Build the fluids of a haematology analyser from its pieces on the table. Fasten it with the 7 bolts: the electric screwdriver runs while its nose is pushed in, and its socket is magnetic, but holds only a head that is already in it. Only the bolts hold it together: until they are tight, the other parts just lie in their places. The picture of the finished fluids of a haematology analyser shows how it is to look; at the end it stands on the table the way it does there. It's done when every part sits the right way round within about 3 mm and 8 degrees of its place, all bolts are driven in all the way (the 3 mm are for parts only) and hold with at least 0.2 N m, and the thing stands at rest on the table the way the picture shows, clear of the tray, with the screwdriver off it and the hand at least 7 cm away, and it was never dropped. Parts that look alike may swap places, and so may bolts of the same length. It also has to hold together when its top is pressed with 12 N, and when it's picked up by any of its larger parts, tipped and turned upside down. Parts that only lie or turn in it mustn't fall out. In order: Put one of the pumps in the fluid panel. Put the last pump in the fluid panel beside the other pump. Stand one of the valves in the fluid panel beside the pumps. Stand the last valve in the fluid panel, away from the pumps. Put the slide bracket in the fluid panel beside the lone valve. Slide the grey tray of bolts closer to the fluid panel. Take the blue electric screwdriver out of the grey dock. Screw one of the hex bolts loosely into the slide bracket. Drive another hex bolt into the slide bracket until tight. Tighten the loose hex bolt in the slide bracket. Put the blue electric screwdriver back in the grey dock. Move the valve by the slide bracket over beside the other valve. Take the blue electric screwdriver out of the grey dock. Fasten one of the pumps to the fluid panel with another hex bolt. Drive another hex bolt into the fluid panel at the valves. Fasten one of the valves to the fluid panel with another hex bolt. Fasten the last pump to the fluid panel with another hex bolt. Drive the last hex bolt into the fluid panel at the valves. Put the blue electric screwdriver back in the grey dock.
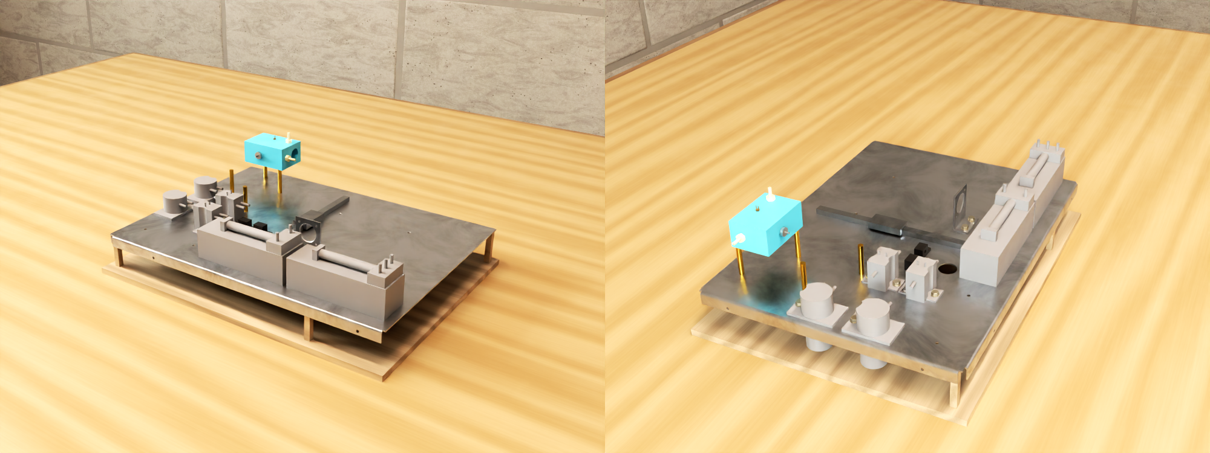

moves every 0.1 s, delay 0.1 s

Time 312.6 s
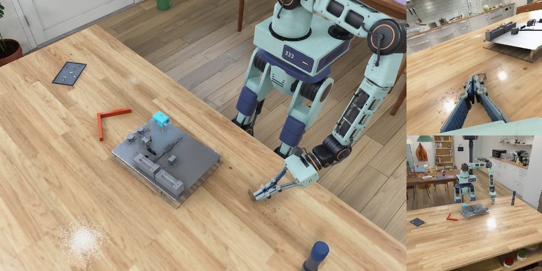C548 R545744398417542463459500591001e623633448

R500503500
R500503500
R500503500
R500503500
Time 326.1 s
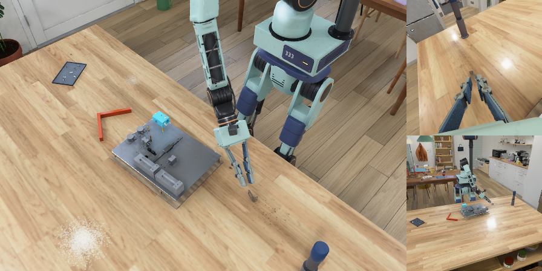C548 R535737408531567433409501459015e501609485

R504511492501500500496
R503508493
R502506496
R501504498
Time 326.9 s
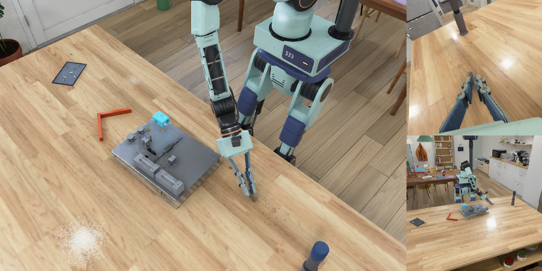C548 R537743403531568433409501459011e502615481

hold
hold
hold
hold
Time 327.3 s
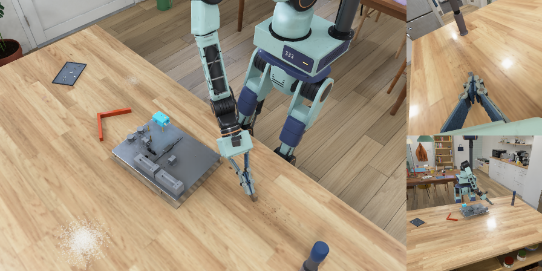C548 R537743403531568433409501459001e502615481

hold
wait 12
R500499500
R500496500
R500490500
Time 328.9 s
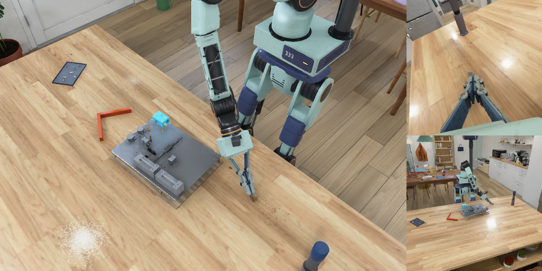C548 R537742403531568433409501459000e502614481

R500484500
R500480500
R501479500
R501482500
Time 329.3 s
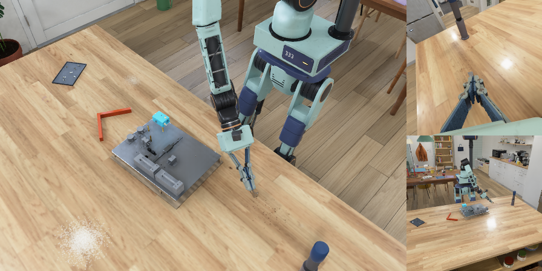C548 R537735403531568433409501459000e503609483

R500488501
R500493500
hold
hold
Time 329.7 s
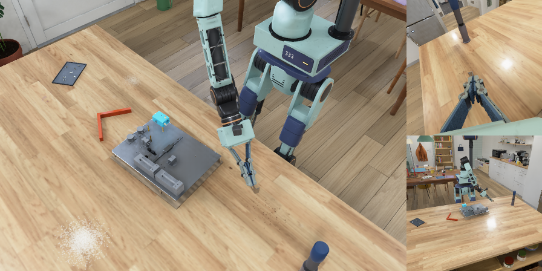C548 R537731403531568433409501459000e504603485

hold
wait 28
R499498500498499502500
R497495501496497504500
R495490502494494507500
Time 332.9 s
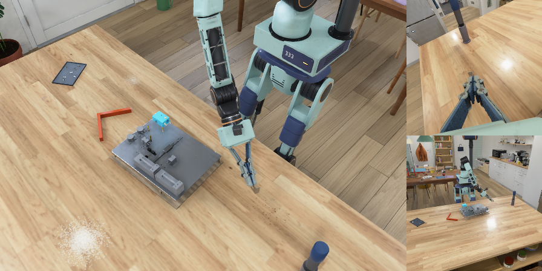C548 R536730403530567432409498458000e504603485

R492487502492491511500
R489486502489488515500
R487485503486486518500
R484486505485485520500
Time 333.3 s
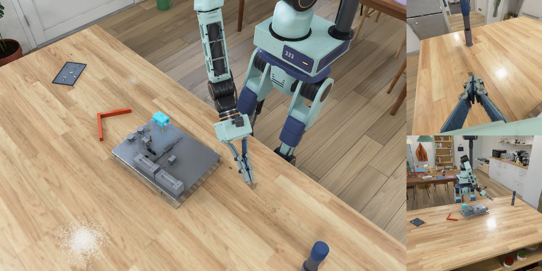C548 R532724404529562427419475446000e506598486

R483488505486484521500
R481488504487484521500
R479488505487485521500
R479488507487484521500
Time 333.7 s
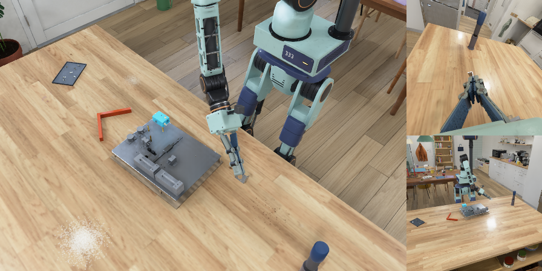C548 R525719406528555422447441439000e505596489

R477489508488484522500
R476490507489484522500
R477491507489484522500
R476492508489483522500
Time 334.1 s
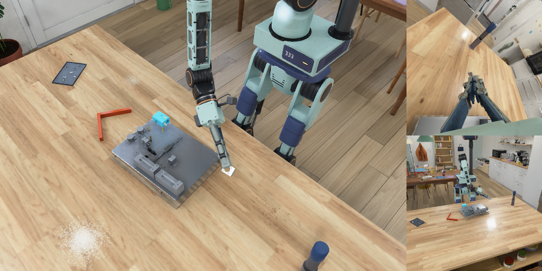C548 R516714409530551419480421443000e505596492

R476493509489483522500
R475494508490483522500
R474495507490483522500
R474496507491483521500
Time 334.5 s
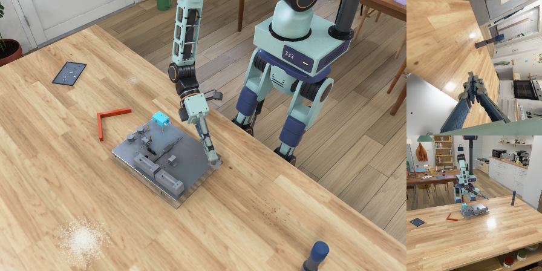C548 R504711413535548420527413460000e502597495

R473497508491483521500
R474497508491482522500
R474498509492482522500
R474499509492482521500
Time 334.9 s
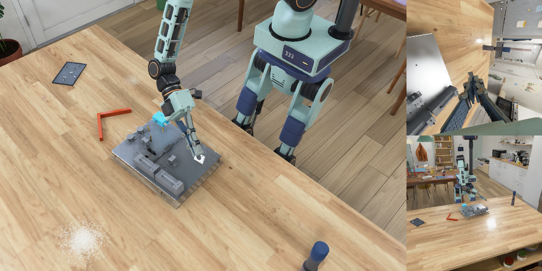C548 R492709416541550423563424484000e500600497

R475499508492481520500
R474501508493480520500
R475502508494480520500
R477503508494480520500
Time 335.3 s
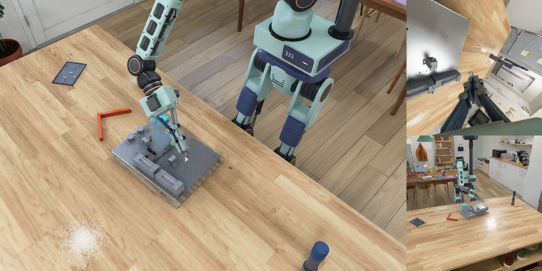C548 R481710420547555431584447514000e498605497

R479504508494480519500
R479506507494478519500
R480508507495478518500
R481510507496477518500
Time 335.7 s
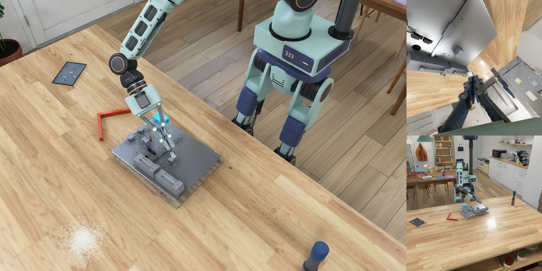C548 R471712424551563441585475546000e496612495

R483512506496477517500
R486517504497479515500
R489522504498483512500
R495524503499490507500
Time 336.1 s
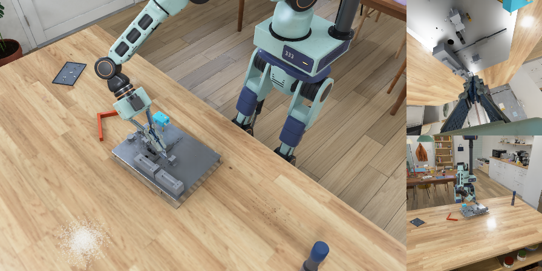C548 R465717426552571453570495571000e495619492

R499523501
R500519500
R499512499
R500506499
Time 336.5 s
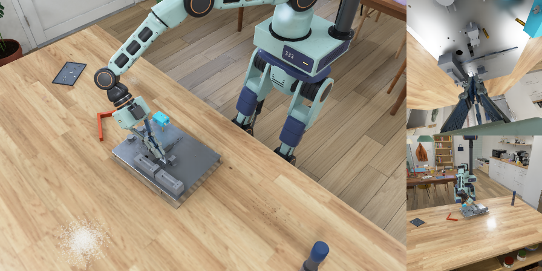C548 R463727427552574457564500577000e494629490

hold
hold
hold
hold
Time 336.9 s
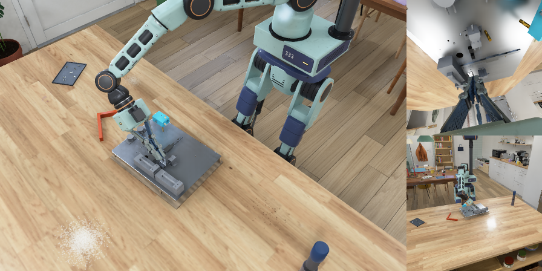C548 R463728426552574457564500577000e494629490

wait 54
R500501501
R500503501500499500500
R500504500
R501505500
R501505501
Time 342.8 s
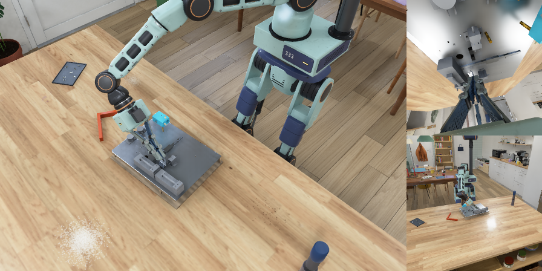C548 R463729427552574458563500577000e494631490

R501503501
R501501502
hold
R500501501
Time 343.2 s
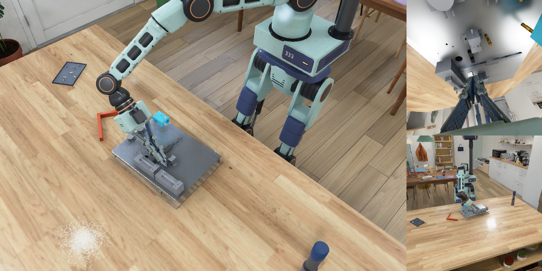C548 R464730427552574457564500577000e493630490

R501502500
R501503499
hold
R500500500
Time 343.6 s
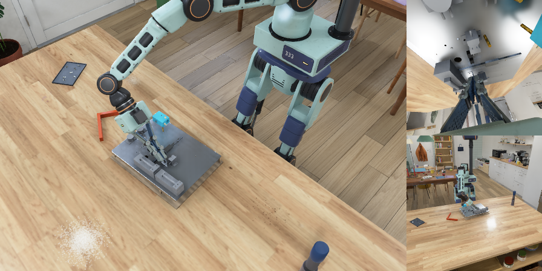C548 R464731427552574457563500577000e493631490

hold
hold
hold
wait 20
R500500500500500500514
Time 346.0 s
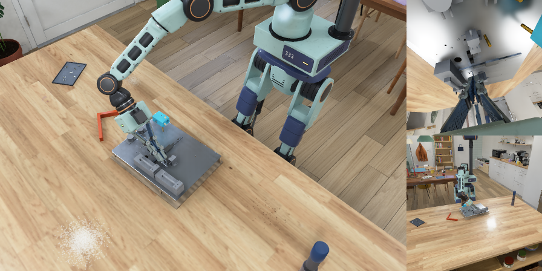C548 R464731427552574457563500577000e493631490

hold
hold
R500500500500500500487
hold
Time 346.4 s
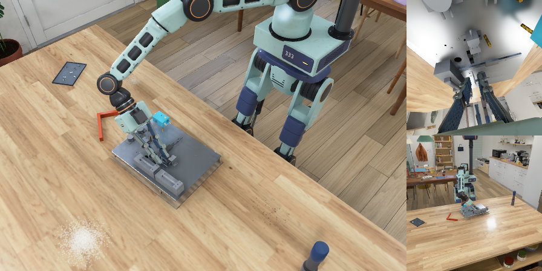C548 R464731427552574457563500577020e493631490

hold
hold
hold
hold
hold
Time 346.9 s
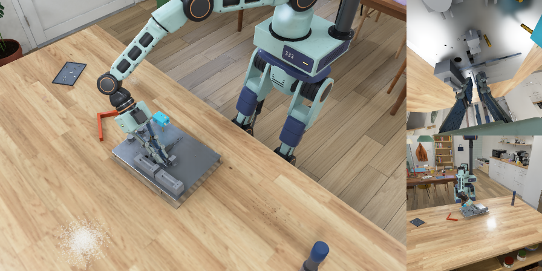C548 R464731427552574457563500577008e493631490

hold
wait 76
R499499500
R497496502
R494492505
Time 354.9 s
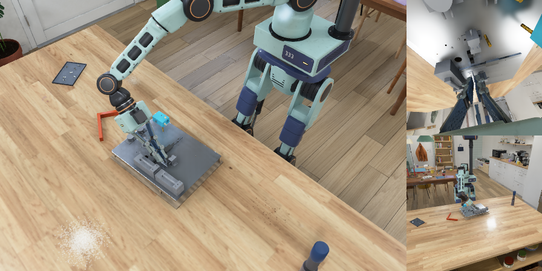C548 R464731427552574457563500577007e493631490

R491486508
R490479509
R491471508
R494468506
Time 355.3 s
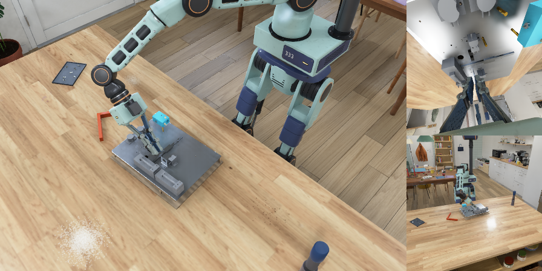C548 R459721431552574457564500577007e493626493

R498472502
R500478500
R500485499
R501491500
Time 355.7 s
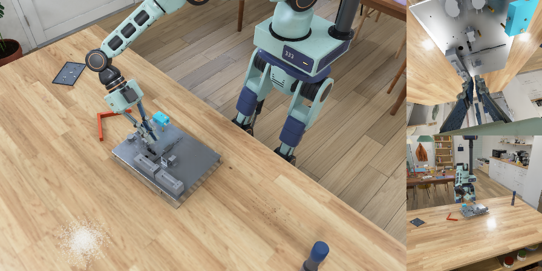C548 R459711431552574457564500577007e494619494

hold
hold
hold
hold
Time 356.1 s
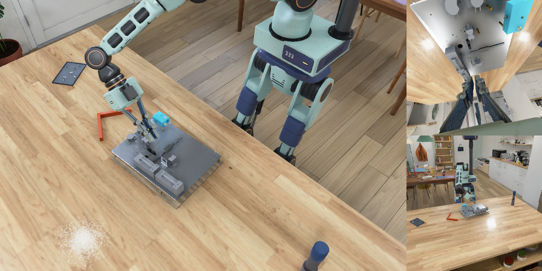C548 R459710431552574457563500577007e494618494

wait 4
B500498500
B500495500
B499493500
B499490500
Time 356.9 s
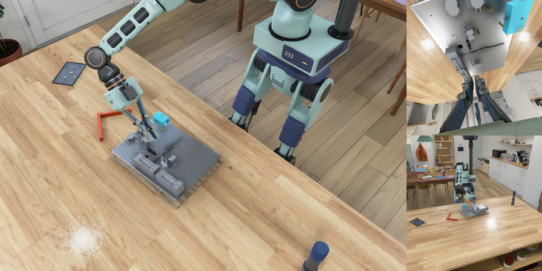C548 R458710432552574458563500577007e493618496

B499488500
B499486500
B498483500
B498481500
